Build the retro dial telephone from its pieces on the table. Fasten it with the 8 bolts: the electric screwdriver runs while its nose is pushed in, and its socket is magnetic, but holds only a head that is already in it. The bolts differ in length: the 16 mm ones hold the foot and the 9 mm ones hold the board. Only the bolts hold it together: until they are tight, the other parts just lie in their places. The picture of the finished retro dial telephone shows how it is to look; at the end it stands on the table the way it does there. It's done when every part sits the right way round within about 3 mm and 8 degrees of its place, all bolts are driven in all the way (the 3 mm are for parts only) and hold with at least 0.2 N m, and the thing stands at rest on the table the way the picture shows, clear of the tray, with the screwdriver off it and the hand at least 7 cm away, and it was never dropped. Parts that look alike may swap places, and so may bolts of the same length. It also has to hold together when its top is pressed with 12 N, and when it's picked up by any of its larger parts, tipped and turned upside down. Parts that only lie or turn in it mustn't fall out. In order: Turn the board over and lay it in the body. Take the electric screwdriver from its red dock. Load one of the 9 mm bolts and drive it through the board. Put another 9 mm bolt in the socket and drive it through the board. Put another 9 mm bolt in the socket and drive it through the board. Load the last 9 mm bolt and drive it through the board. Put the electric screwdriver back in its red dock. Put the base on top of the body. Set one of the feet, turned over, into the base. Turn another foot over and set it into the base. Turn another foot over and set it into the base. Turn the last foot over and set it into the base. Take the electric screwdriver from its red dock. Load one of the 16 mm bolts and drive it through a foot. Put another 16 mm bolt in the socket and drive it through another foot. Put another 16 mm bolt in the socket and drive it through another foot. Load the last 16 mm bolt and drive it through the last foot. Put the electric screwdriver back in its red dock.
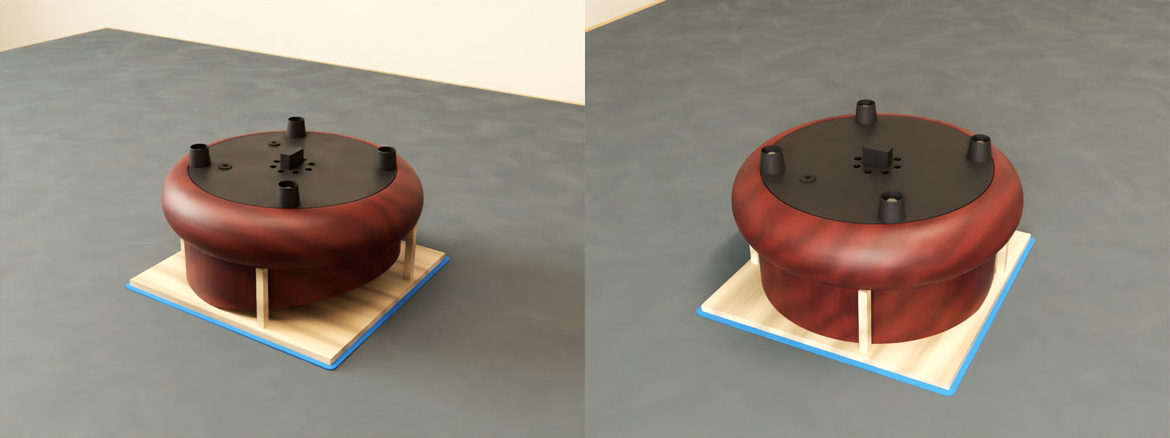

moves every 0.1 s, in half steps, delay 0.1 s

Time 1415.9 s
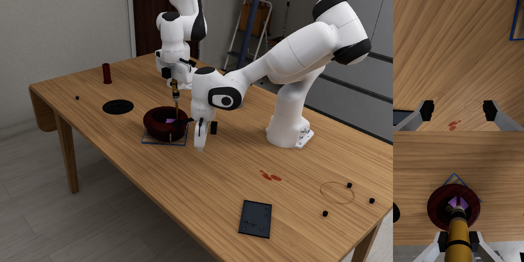C532 R484661592505600500566497425030e483552695 L511689529500600499514501599070e611577520

R510496490499500498500
R510496490
R509496488498500497500
R509496488498500497500
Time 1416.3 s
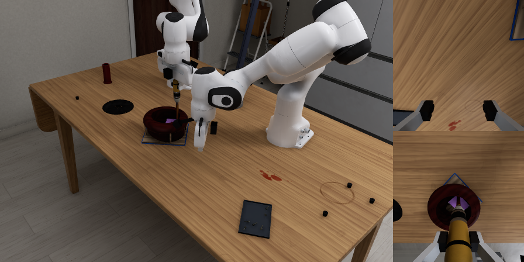C532 R485661591502600502566500425030e482552693 L511689529500600499514501599070e611577520

hold
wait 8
R504496495
R503496498
R502496499
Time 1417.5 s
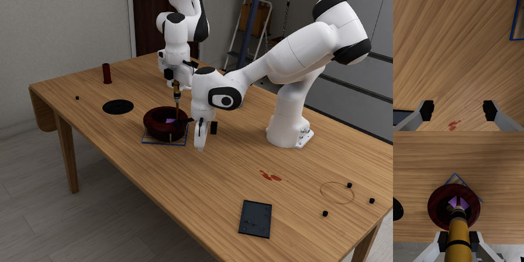C532 R485661590501600504566502425030e482553692 L511689529500600499514501599070e612577520

R502496499
R502496499
R500496500
R498498501
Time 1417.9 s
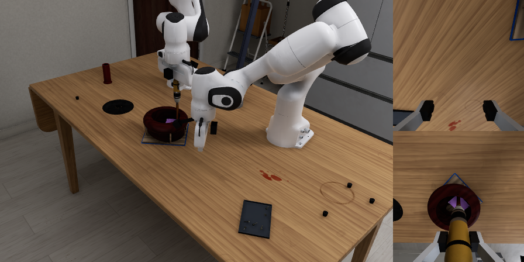C532 R485661590502600503566501425030e482552693 L511689529500600499514501599070e612577520

R498498501
R498498501
R498498501
R498500501
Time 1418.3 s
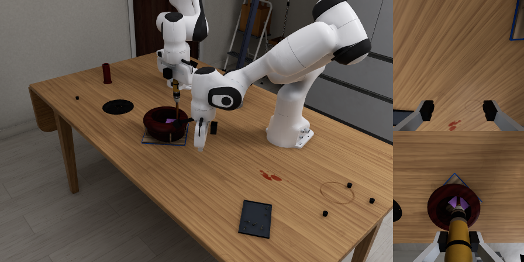C532 R484661591503600501566499425030e482552694 L511689529500600499514501599070e612577520

R498500501
hold
hold
hold
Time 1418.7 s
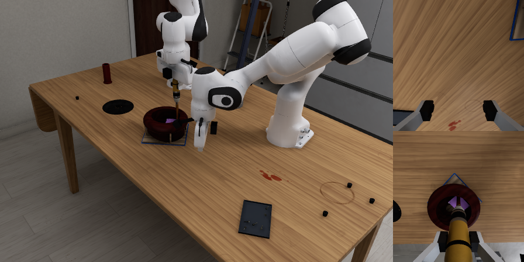C532 R484661591504600501566498425030e482552694 L511689529500600499514501599070e612577520

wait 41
R498498501499500498500
R495498506498500497500
R490498510494500495500
R490496513494500495500
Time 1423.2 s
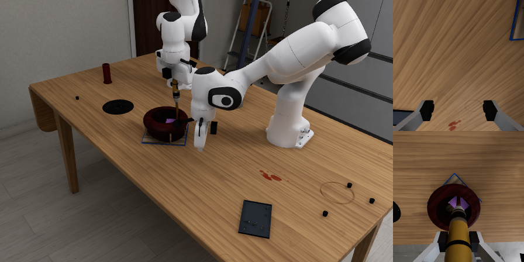C532 R484661592505600500566497425030e483552695 L511689529500600499514501599070e611577520

R490496513496500495500
R490498513498500497500
R488498511498500497500
R490498513498500497500
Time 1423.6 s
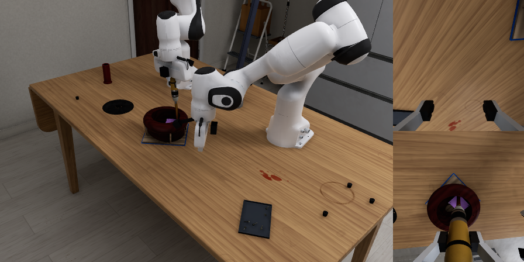C532 R482661594510599494566489425030e484551699 L511689529500600499514501599070e612577520

R490498513498500497500
R490500513499500498500
R490504513498500497500
R490502510494500495500
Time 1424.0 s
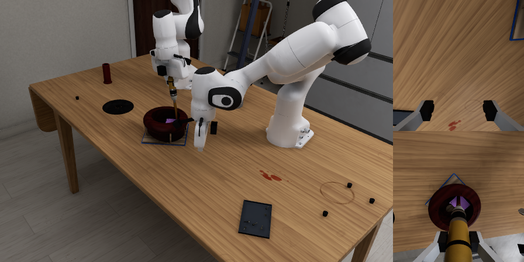C532 R480661597513599491565485426030e484551701 L511689529500600499514501599070e612577520

R490502510494500495500
R491502512495500496500
R492502509496500495500
R494500505498500497500
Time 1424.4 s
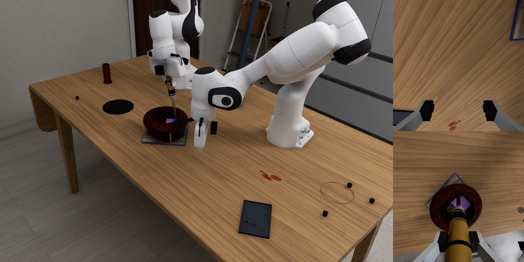C532 R478662599516598487565479427030e485550704 L511689529500600499514501599070e612577520

hold
R500498500
hold
hold
hold
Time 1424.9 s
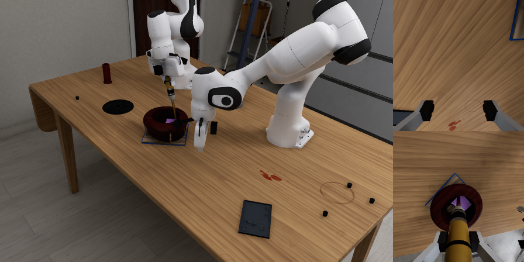C532 R477662600517597486564478427030e485550704 L511689529500600499514501599070e611577520

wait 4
R502498499
R503498498
R505498496
R505498496
R505496494501500502500
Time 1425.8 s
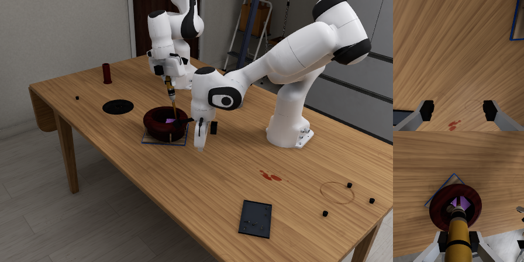C532 R477662599517597486564478427030e485550704 L511689529500600499514501599070e612577520

R507496492501500502500
R507496490502500503500
R509496488504500505500
R509496488506500505500
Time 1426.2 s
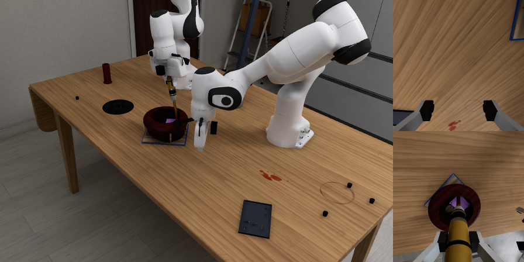C532 R479661597515598488565481426030e485550703 L511689529500600499514501599070e612577520

R510498490505500504500
R512498489505500504500
R512498489505500504500
R512496489505500504500
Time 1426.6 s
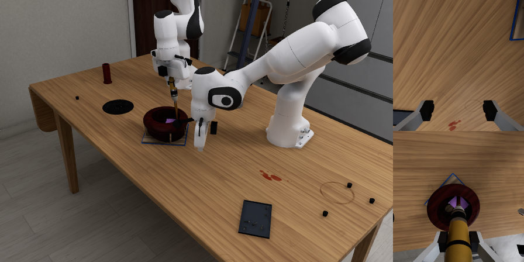C532 R481661595511599492565486426030e484551700 L511689529500600499514501599070e611577520

R509496488505500504500
R510498487505498504500
R512500489505498504500
R512498489505500504500
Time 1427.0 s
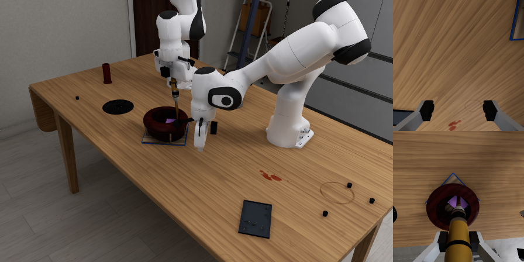C532 R483661592507600496566492425030e483551697 L511689529500600499514501599070e611577520

R512498489504500502500
R510498490506500501500
R508498491506500501500
R506500495
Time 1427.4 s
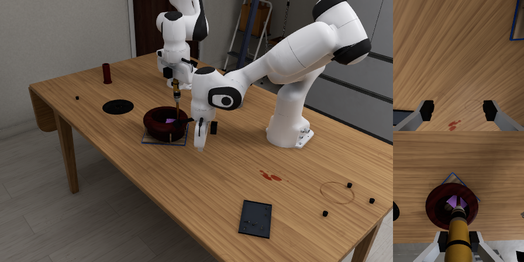C532 R485661590503600500566498425030e483552694 L511689529500600499514501599070e611577520

hold
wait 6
R501498502
R499498506
hold
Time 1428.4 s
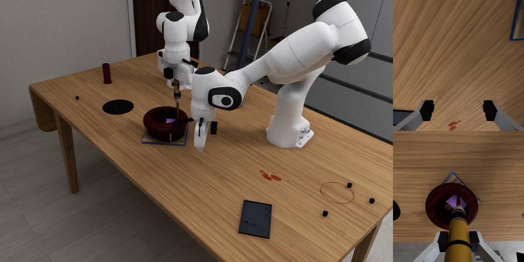C532 R485661590503600500566498425030e482552693 L511689529500600499514501599070e612577520

R499500506
R498500504
R496500505
R496500505
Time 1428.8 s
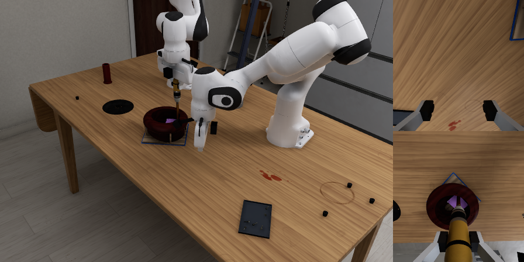C532 R485661591503600500566498425030e483552694 L511689529500600499514501599070e612577520

R496500505
hold
hold
hold
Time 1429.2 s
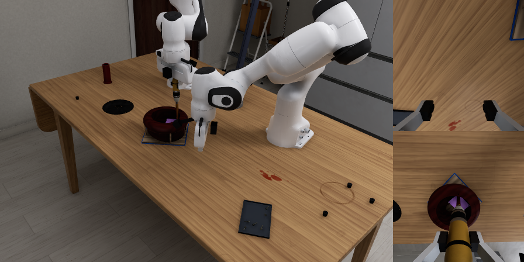C532 R484661591504600501566498425030e483552695 L511689529500600499514501599070e612577520

hold
hold
hold
hold
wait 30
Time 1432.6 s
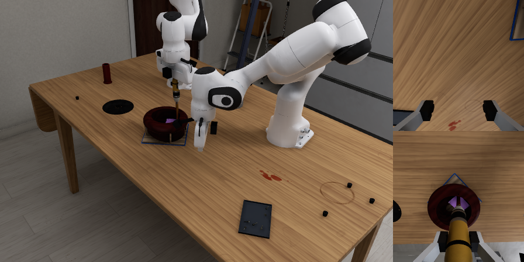C532 R484661591504600501566498425030e483552695 L511689529500600499514501599070e612577520

hold
hold
hold
hold
hold
hold
hold
hold
hold
R500500500
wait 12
R500500500
hold
R502502499
hold
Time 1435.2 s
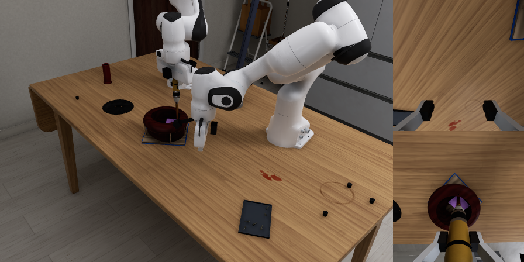C532 R484661591504600501566498425030e483552695 L511689529500600499514501599070e612577520

hold
hold
hold
hold
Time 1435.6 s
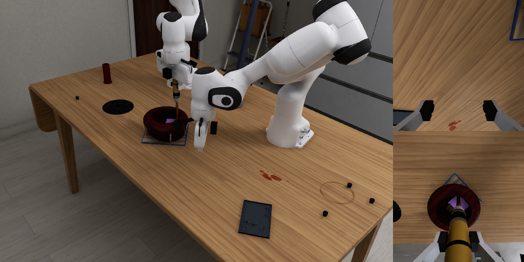C532 R484661591504600501566498425030e482552694 L511689529500600499514501599070e612577520

hold
hold
hold
hold
hold
R500500500
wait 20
R500500500
hold
hold
hold
hold
hold
